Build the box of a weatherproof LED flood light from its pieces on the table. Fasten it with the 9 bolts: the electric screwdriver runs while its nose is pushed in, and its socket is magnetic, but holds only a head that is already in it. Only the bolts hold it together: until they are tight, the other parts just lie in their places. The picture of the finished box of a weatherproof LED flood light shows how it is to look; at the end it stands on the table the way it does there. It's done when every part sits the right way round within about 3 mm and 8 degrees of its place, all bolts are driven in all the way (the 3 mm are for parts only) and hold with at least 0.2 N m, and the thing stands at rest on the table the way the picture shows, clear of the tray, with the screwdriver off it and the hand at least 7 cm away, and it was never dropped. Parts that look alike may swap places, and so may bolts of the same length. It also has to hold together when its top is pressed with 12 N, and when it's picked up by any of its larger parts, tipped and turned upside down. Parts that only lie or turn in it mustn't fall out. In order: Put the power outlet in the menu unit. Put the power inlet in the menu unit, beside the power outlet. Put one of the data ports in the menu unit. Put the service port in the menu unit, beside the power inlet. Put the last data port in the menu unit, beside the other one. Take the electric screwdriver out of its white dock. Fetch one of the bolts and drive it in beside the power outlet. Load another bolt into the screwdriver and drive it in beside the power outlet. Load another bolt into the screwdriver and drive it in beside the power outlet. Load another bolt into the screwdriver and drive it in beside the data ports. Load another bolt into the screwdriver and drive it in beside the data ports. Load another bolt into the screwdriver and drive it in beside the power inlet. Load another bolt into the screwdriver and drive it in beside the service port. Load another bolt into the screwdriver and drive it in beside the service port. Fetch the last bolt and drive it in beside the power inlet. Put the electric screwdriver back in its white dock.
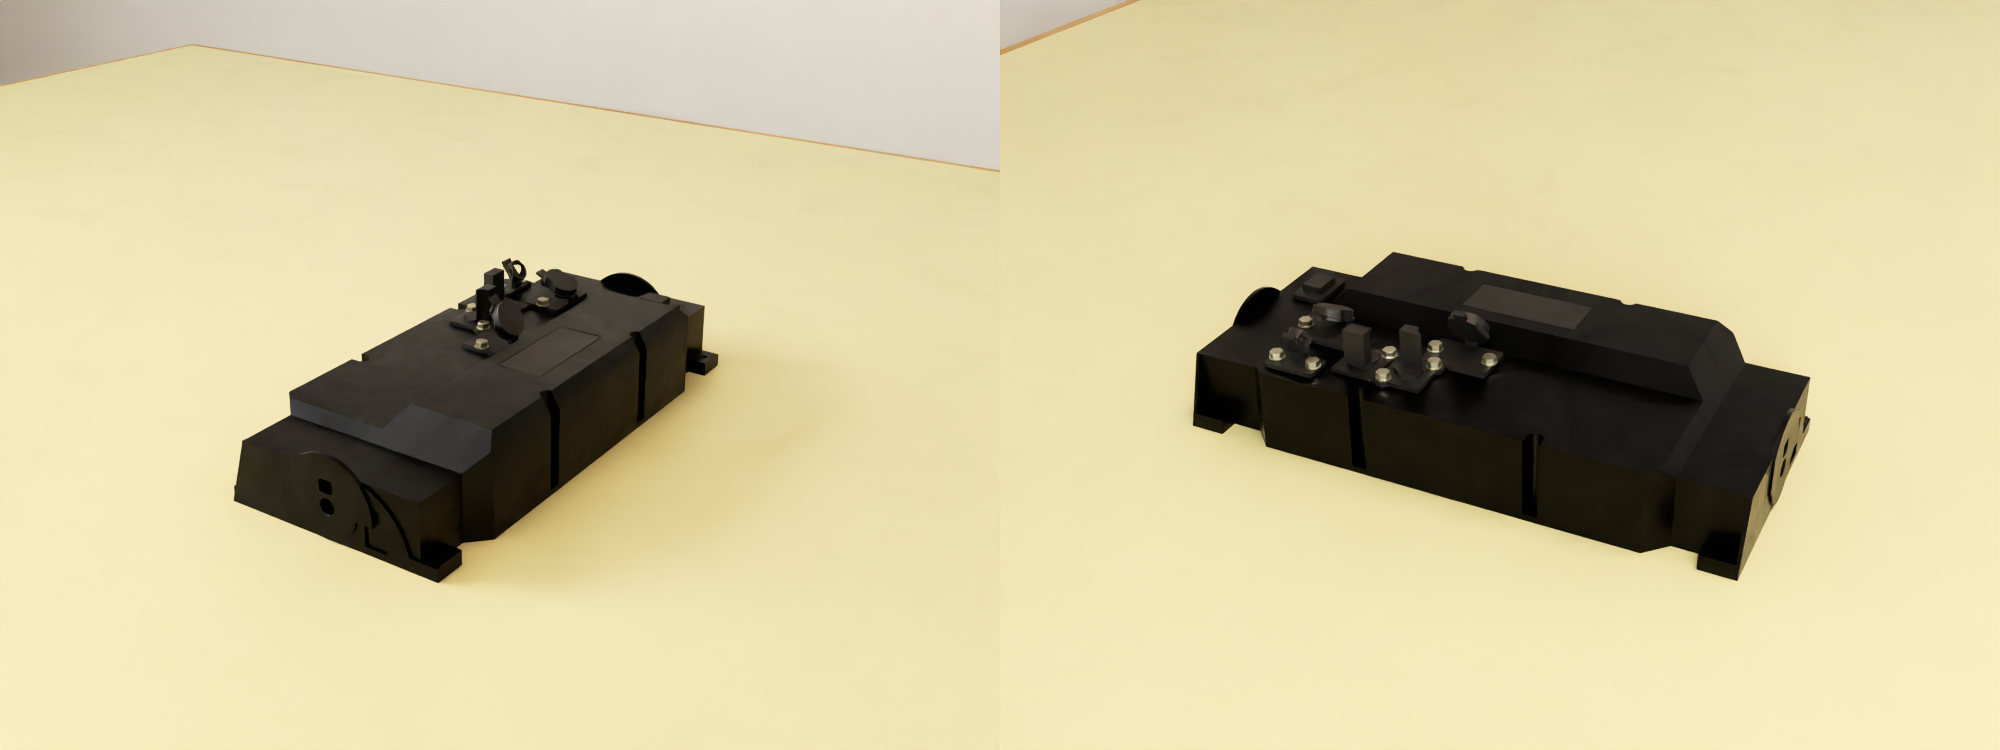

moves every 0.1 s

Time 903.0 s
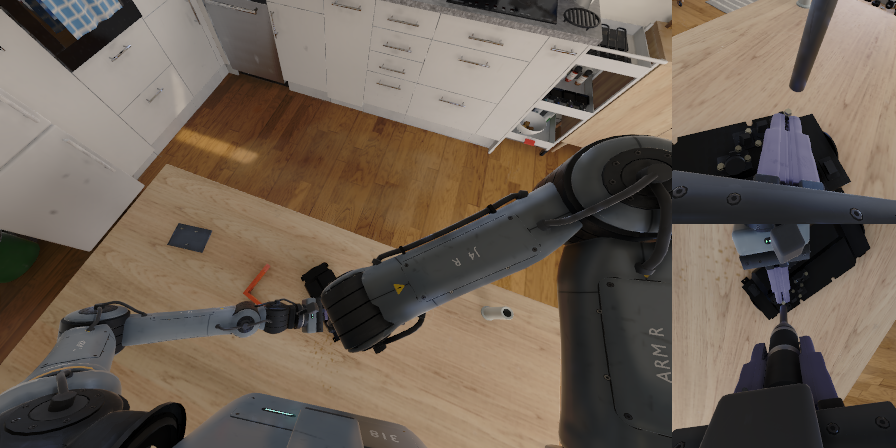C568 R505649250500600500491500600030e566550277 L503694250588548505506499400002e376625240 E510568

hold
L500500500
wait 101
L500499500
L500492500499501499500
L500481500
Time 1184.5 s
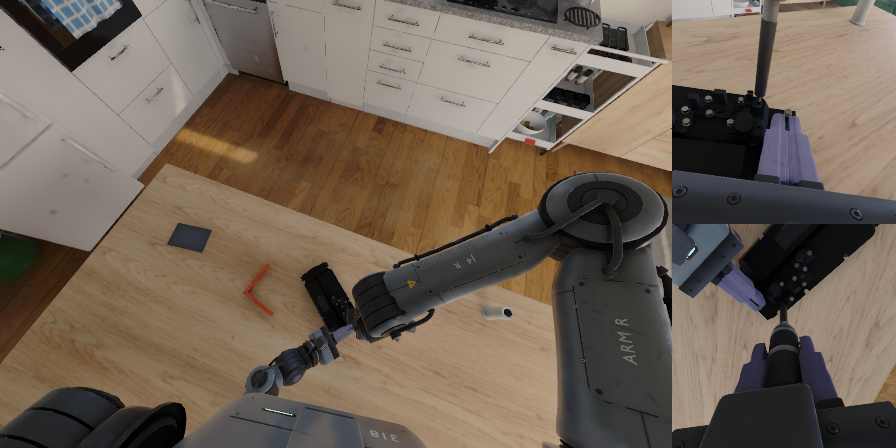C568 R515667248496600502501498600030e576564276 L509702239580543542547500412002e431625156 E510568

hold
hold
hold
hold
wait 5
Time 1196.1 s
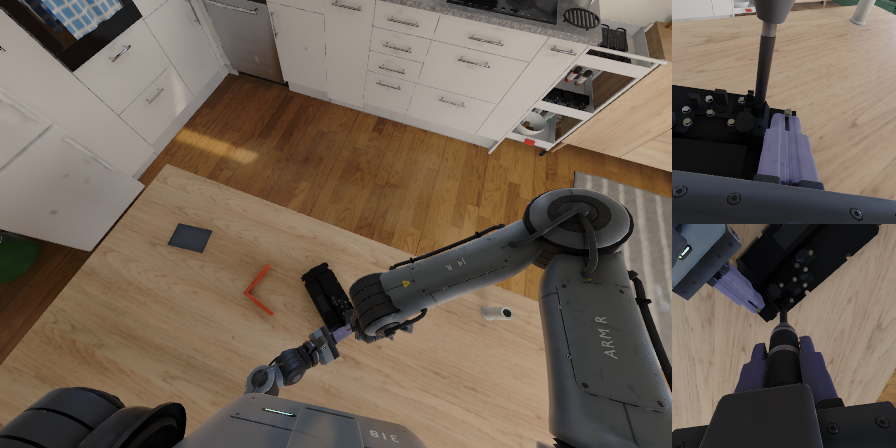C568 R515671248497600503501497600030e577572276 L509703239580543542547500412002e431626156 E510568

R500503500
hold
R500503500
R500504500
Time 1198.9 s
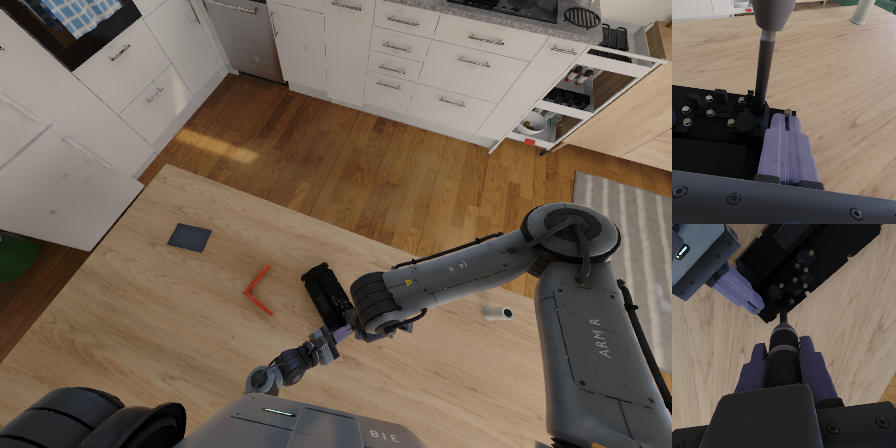C568 R515672248497600503501497600030e580579274 L509702239580543542547500412002e431626156 E510568

hold
hold
R500504499
hold
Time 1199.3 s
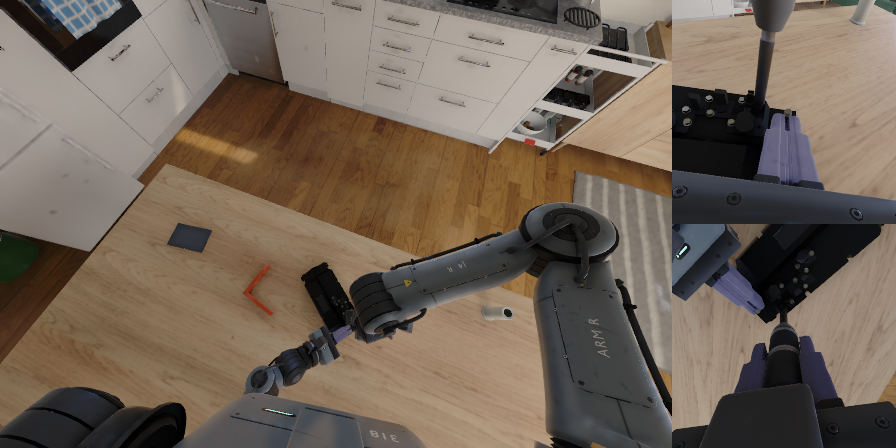C568 R515672248497600503500497600030e580579274 L509702239580543542547500412002e431626156 E510568

hold
R501504500
hold
hold
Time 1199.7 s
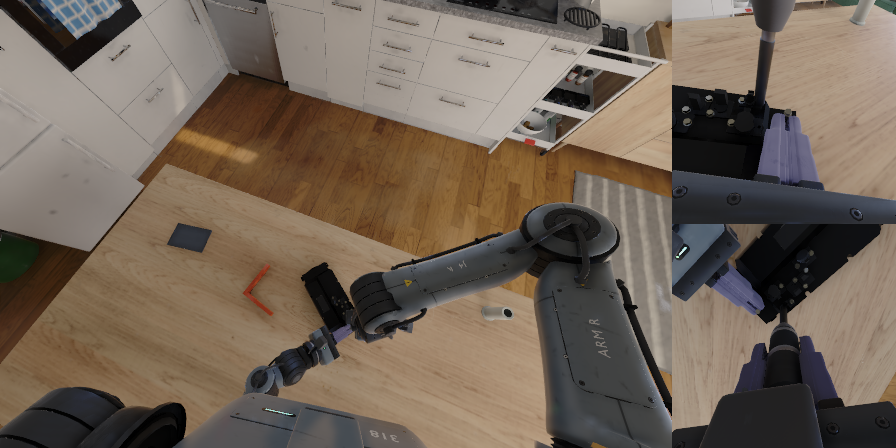C568 R515672248497600503501497600030e580579274 L509702239580543542547500412002e431626156 E510568

hold
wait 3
Re497498501
R500502499e496493502
R500498499e495489503
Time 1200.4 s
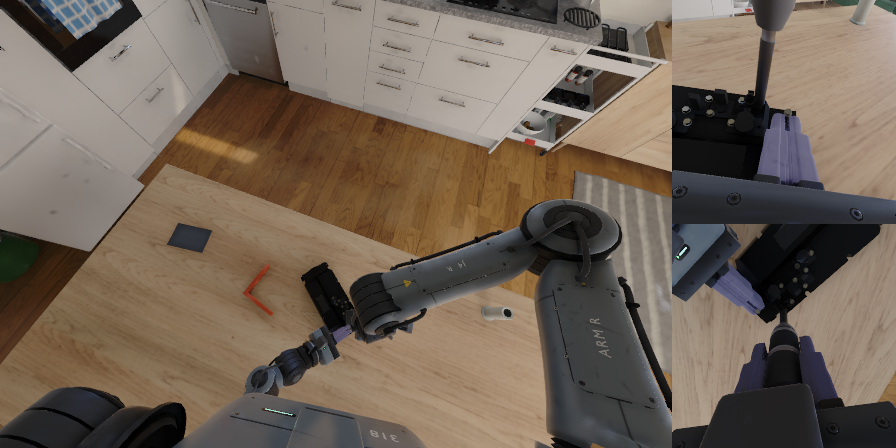C568 R515672248497600503501497600030e579578275 L509702239580543542547500412002e431626156 E510568

R500493499e495485503
R501487499e494477504
R501480499e494469504 Le500499501
R501481500
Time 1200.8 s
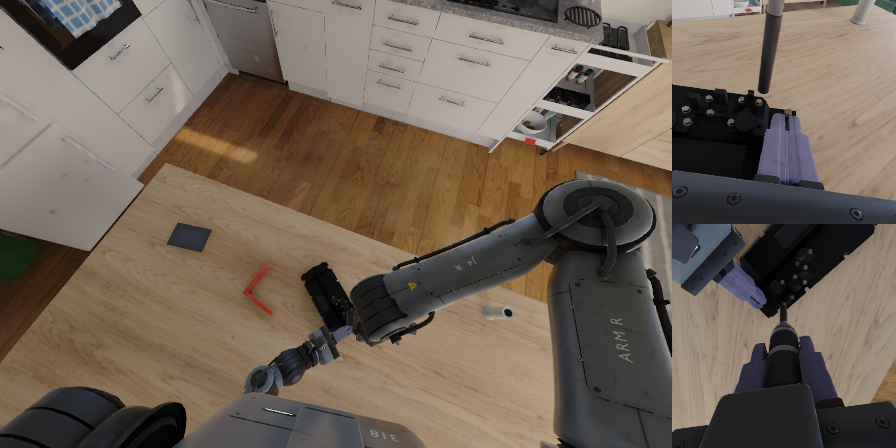C568 R514665248497600503501497600030e576569276 L509703239580544542547500411002e430627156 E510568

R500486501
hold
R500497500
hold
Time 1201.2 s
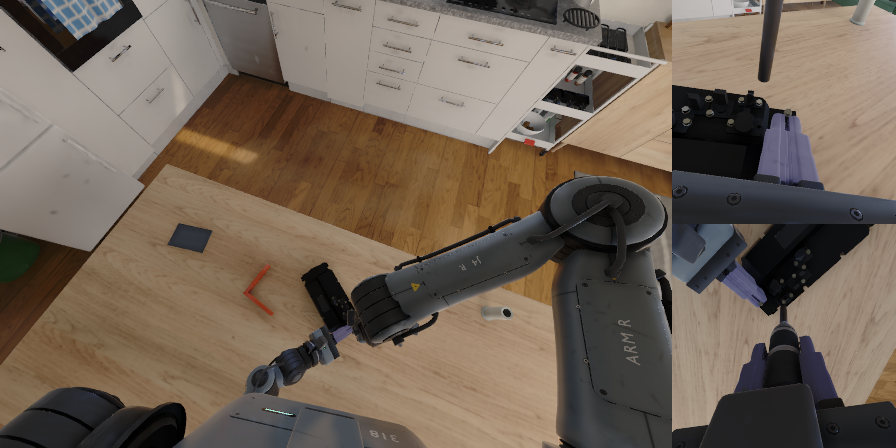C568 R515664248497600503501497600030e577566276 L509703239580543542547500412002e431626156 E510568

hold
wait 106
R499498500500499500500 L499501500
R498494499500496500500 L499499500
R495489497500491499500e490488503 L498495500
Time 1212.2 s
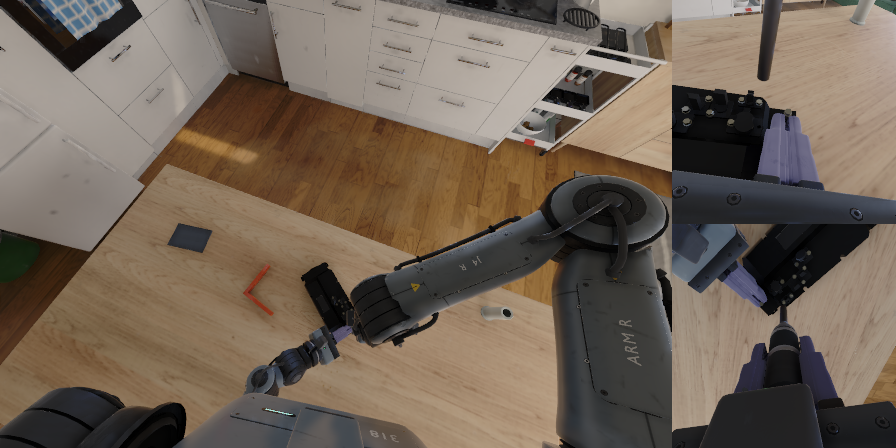C568 R515663248497600503498497600030e577565276 L509703239580544542547500412002e431626156 E510568

R491483496500485498500 L499489500499500501500e500495494
R489479495499482498500e481477503 L498486502498500503500
R489478493499482498500e480469501 L495483504497500506500
R490479496499485499500e482467499 L493483507496500508500
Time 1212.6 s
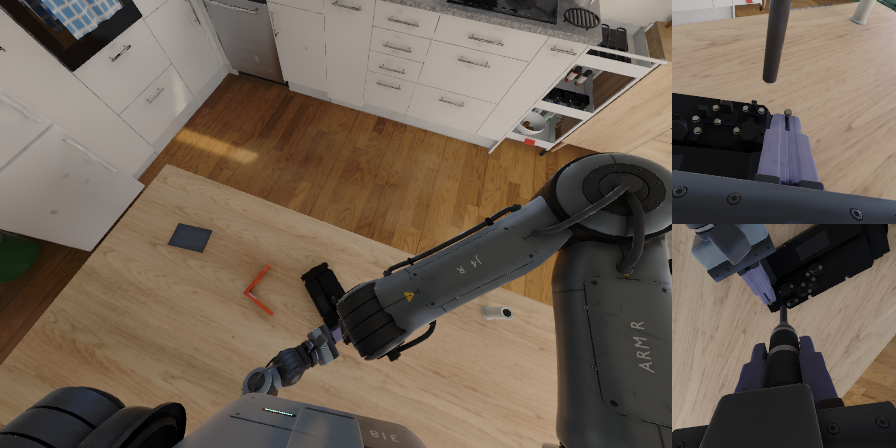C568 R510654246499600502474498596030e569555277 L508697240577549541547500412002e432623153 E510568

R493486496499489499500 L492490509495500509500
R496491499500494500500 L495494508496500508500
R498497499 L499499506498500505500
R499499500500499500500 L502500503499500503500
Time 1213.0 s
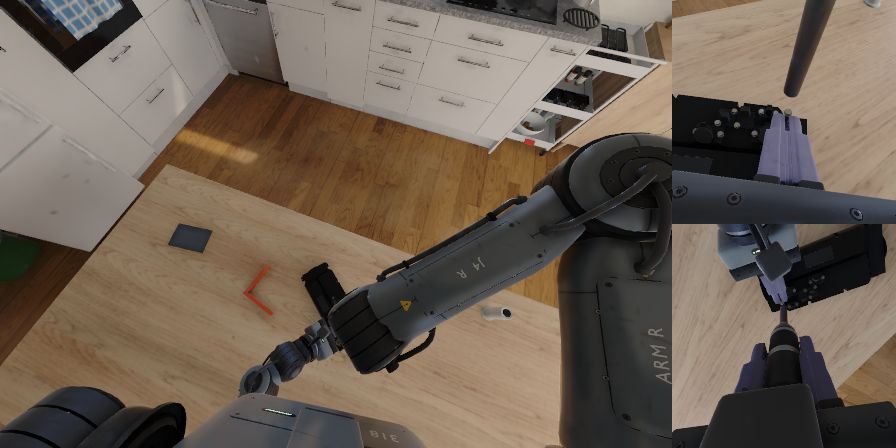C568 R508650244500600501463499593030e565549277 L506694243571559538547500412002e434621152 E510568

hold
hold
hold
hold
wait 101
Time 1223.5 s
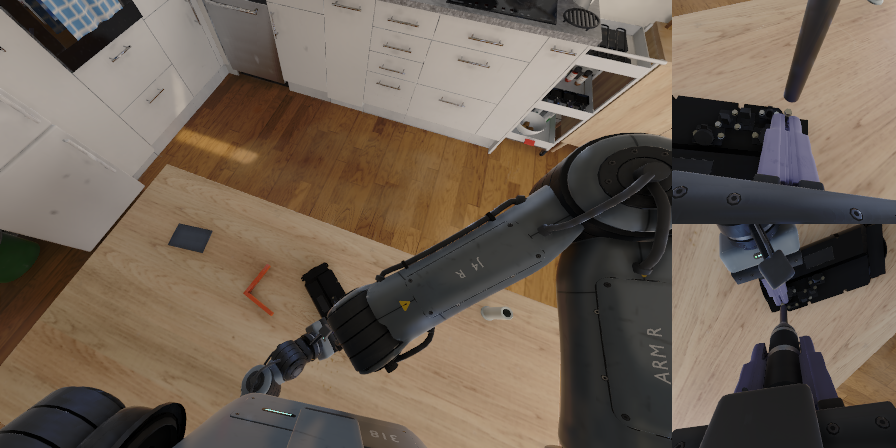C568 R508650244500600501463499593030e565549277 L506694243570560537547500412002e435621152 E510568

L500495500
L499486501
L498480500499501501500
L498483500
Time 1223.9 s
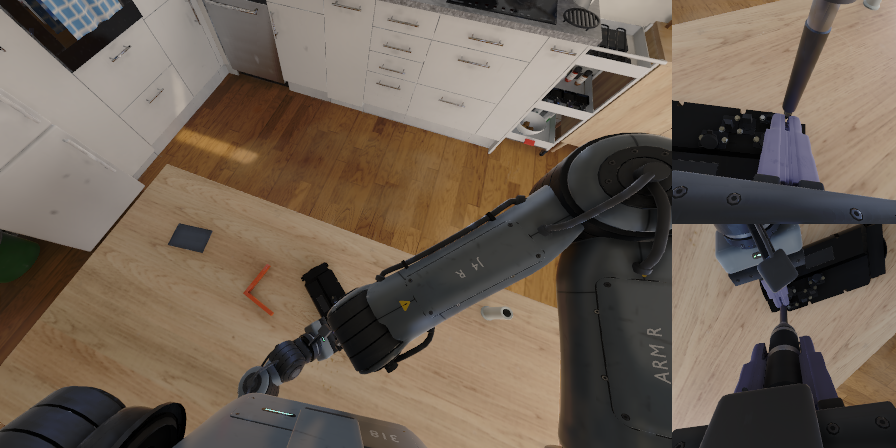C568 R508650244500600501463499593030e565549277 L506689243570561537546500411002e434620150 E510568

L498492500
hold
hold
R501501500
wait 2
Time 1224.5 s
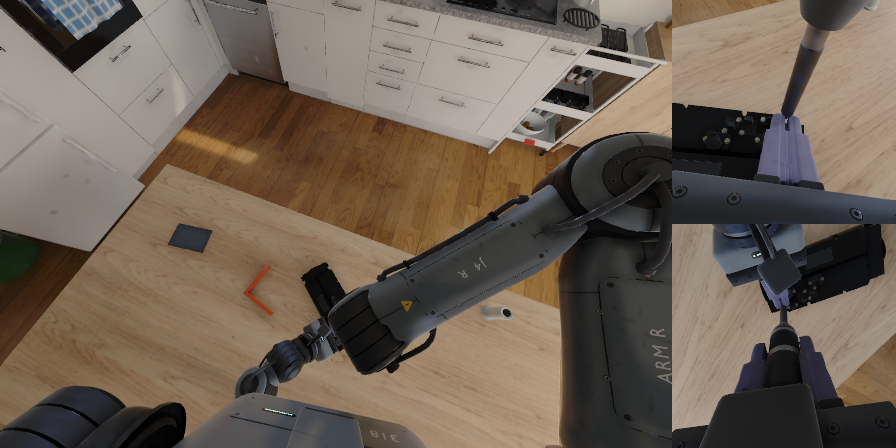C568 R508650245499600501463499593030e566549277 L505687243570562536546500411002e434619150 E510568

L500498500
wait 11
L500499500
L500500500
L500501500
L500502500
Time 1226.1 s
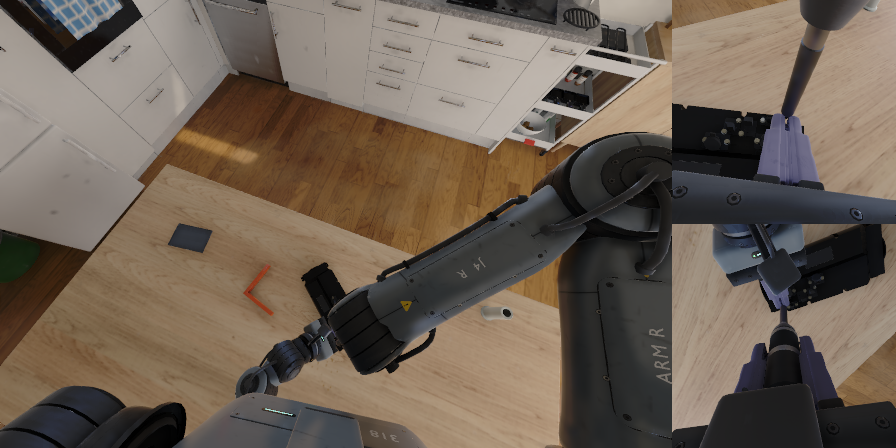C568 R508650245500600501463499593030e565549277 L506688244570561536546500411002e434619150 E510568

L499502500
hold
hold
hold
hold
hold
hold
R500499500
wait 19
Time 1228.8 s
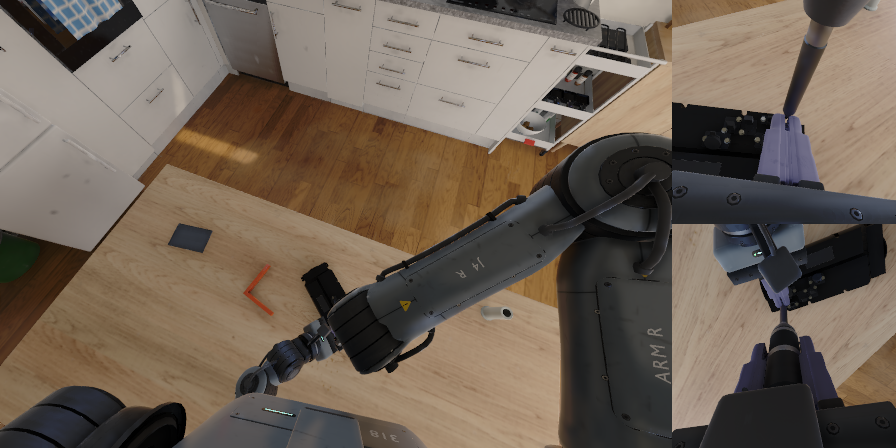C568 R508650244500600501463499593030e565549277 L505688244570561536546500411002e434619150 E510568

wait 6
L501497500
L501496500
L500497500
hold
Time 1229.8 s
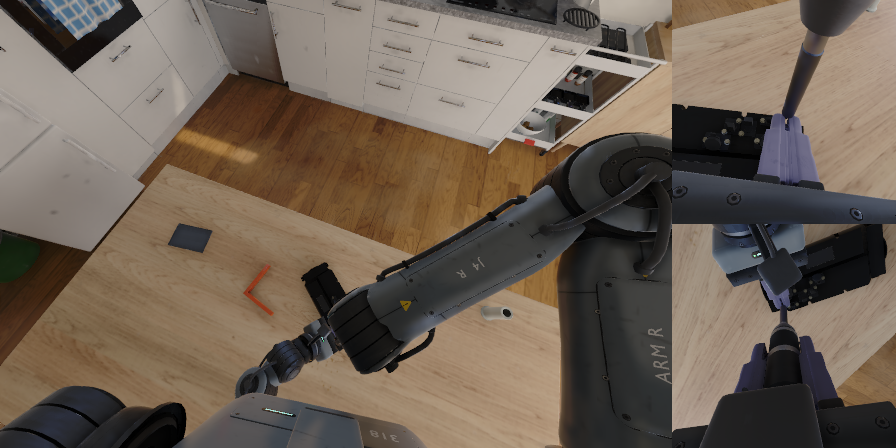C568 R508650244500600501463499593030e565549277 L506687243570561536546500411002e434619150 E510568

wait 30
L500500500500500500515
L500500500500500500509
hold
hold
hold
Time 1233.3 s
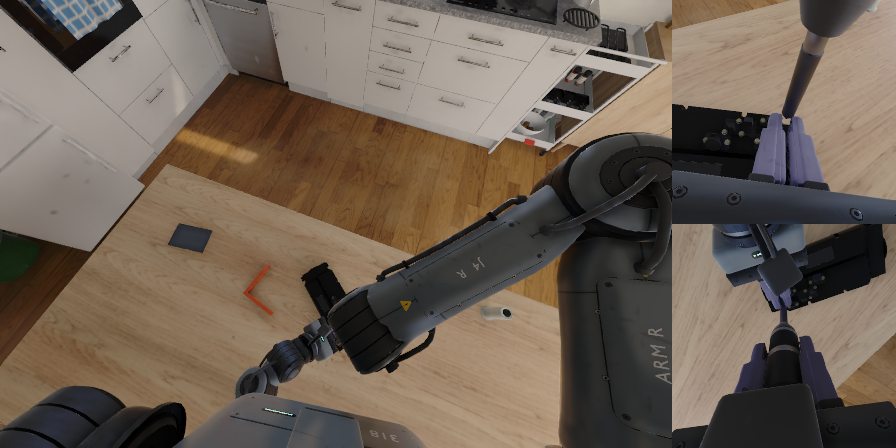C568 R508650244500600501463499593030e565549277 L506687244570561536546500411014e434619150 E510568

hold
hold
L499500499
L497500498
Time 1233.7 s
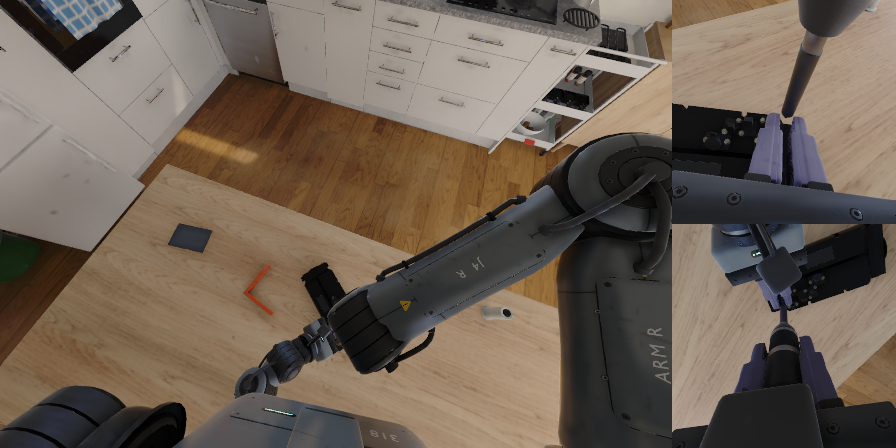C568 R508650244500600501463499593030e565549277 L505687243570561536546500411011e434619149 E510568

L491500495
L484499492
R499501500 L478498489
R500504500 L475497487
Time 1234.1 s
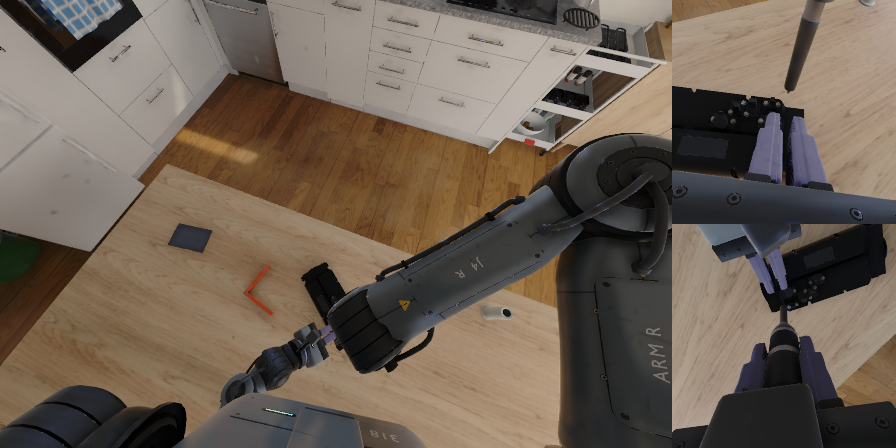C568 R508651245500600501463499593030e565550277 L498686239570561536546500411011e429616147 E510568

R500508499 L479497489
R501512499 L486498492
R502517498501500501500 L494499496
R503520497 L498500499
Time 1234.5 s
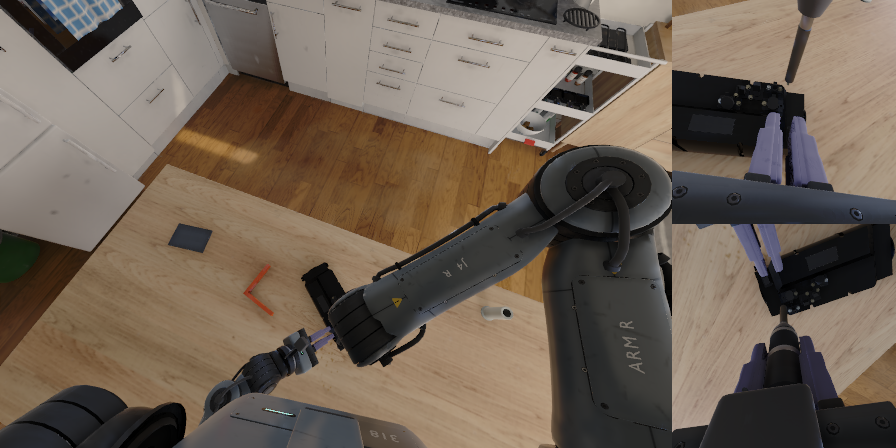C568 R509658244499600501463498593030e564555278 L492685236570561536546500411011e424612145 E510568

R502518498
R501515500501500501500
R501511500
R501506499
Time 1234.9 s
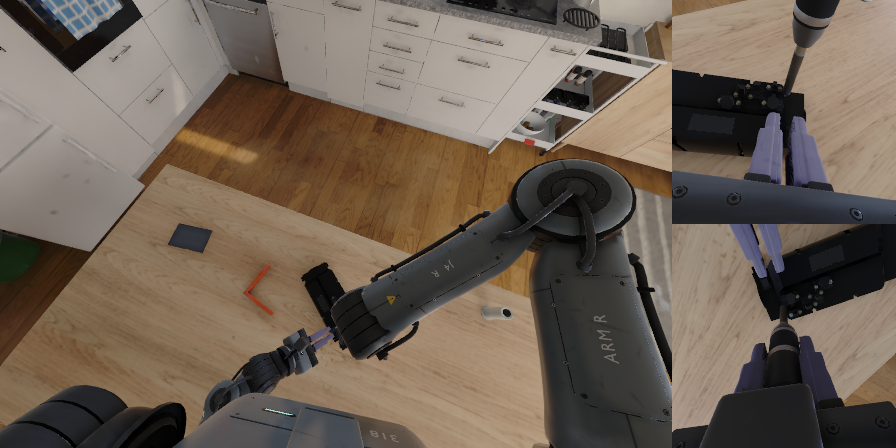C568 R509664243498600502463497593030e564561279 L492686236570561536546500411011e424612145 E510568

R500502499
hold
R500500500
hold
hold
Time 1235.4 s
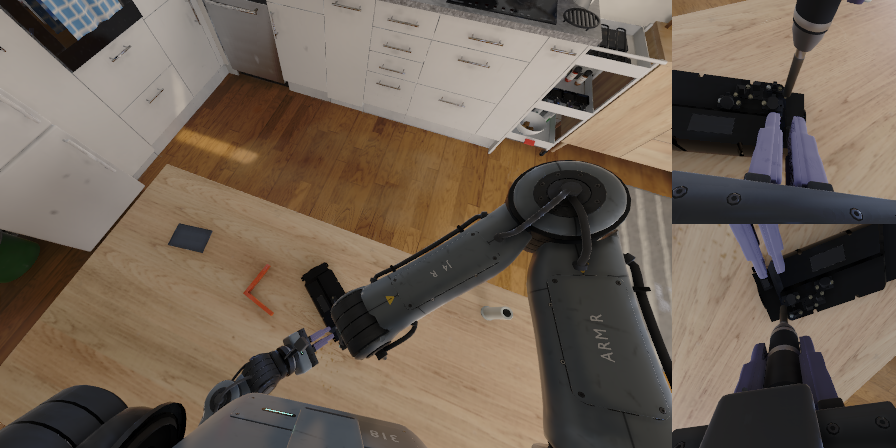C568 R509665243498600502463497593030e564562279 L492686236570561536546500411011e424612145 E510568

hold
hold
hold
hold
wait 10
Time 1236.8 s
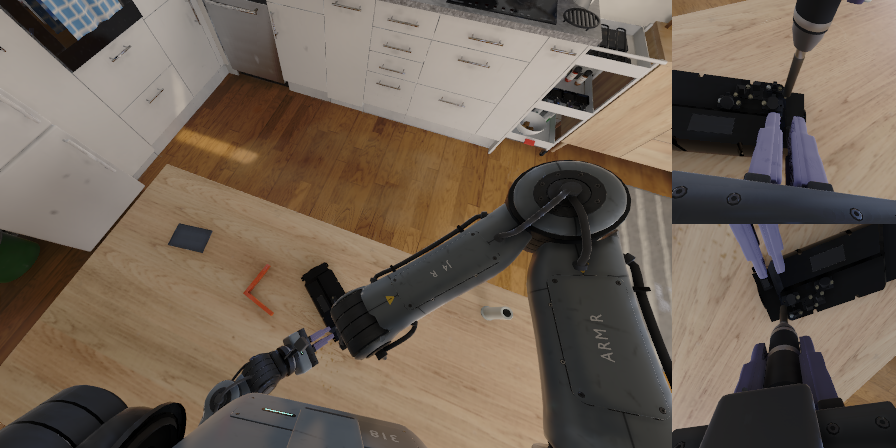C568 R509664243498600502463497593030e564562279 L492686236570561536546500411011e424612145 E510568

hold
hold
hold
hold
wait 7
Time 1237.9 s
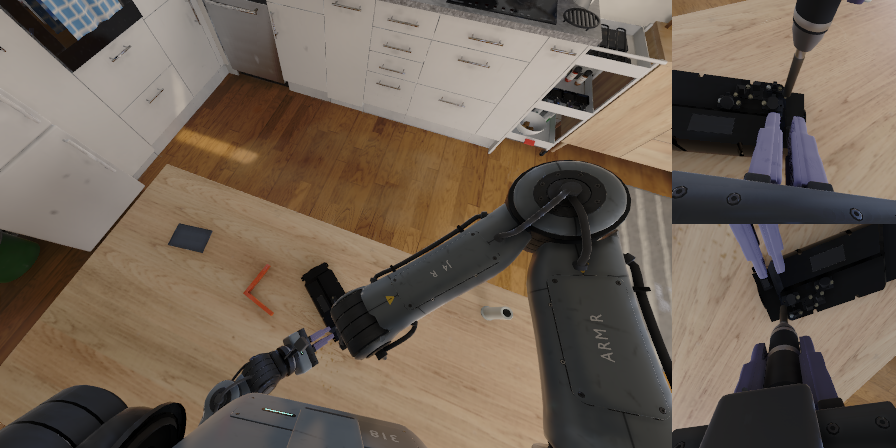C568 R509664243498600502463497593030e564562279 L492686236570561536546500411011e424612145 E510568

hold
hold
hold
hold
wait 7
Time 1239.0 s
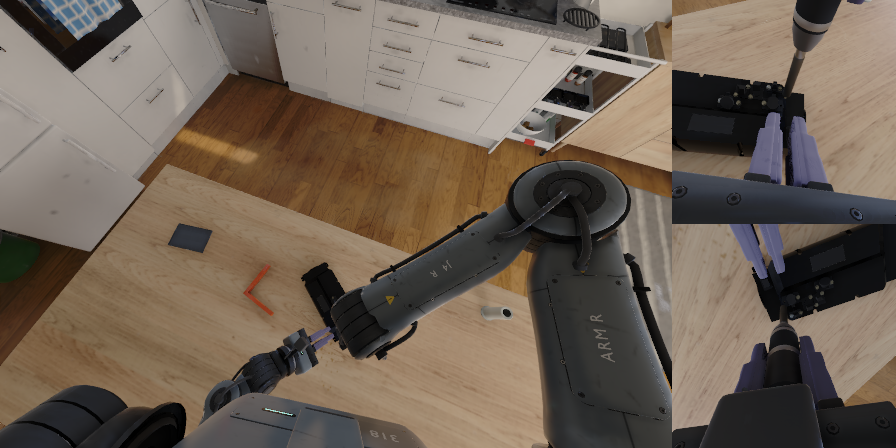C568 R509664243498600502463497593030e564562279 L492686236570561536546500411011e424612145 E510568

hold
hold
hold
hold
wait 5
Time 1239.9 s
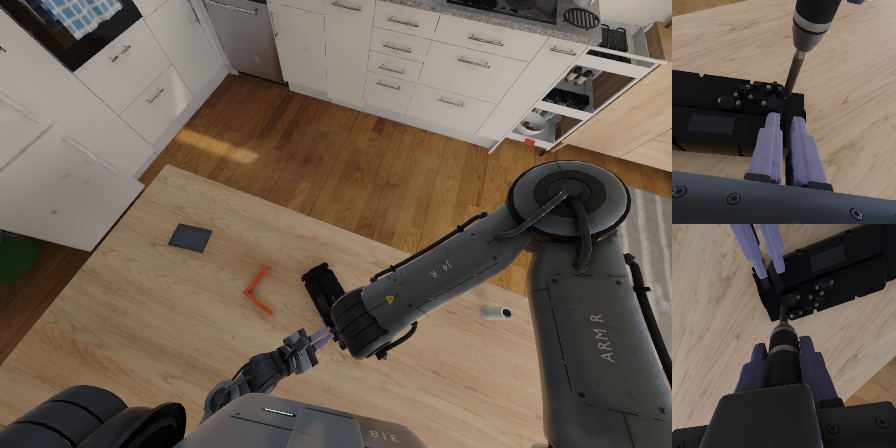C568 R509664243498600502463497593030e564562279 L492686236570561536546500411011e424612145 E510568

hold
hold
hold
hold
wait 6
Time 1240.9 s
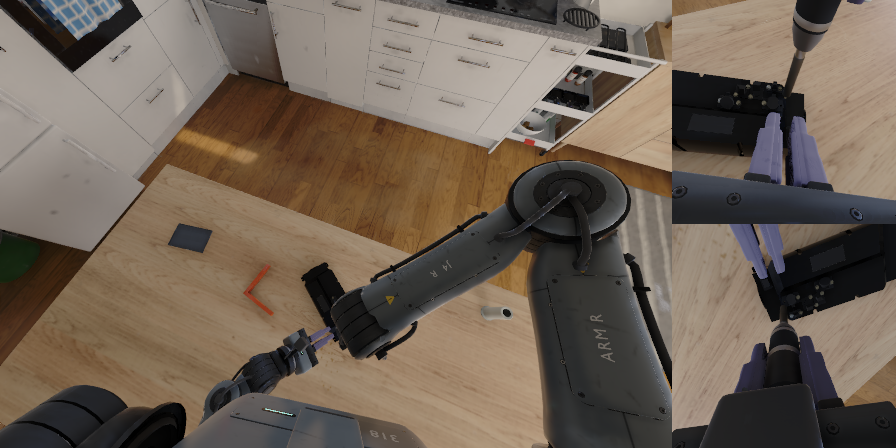C568 R509664243498600502463497593030e564562279 L492686236570561536546500411011e424612145 E510568

hold
hold
hold
hold
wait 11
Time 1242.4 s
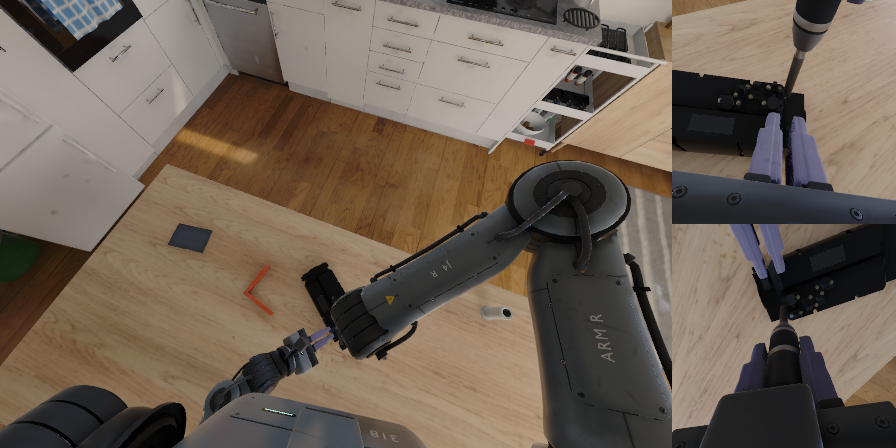C568 R509664243498600502463497593030e564562279 L492686236570561536546500411011e424612145 E510568

hold
hold
hold
hold
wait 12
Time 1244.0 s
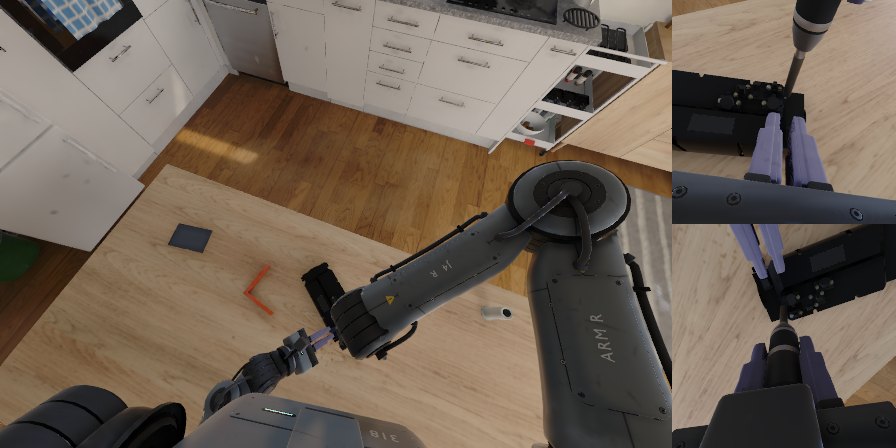C568 R509664243498600502463497593030e564562279 L492686236570561536546500411011e424612145 E510568

hold
hold
hold
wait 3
L500500501501500499500
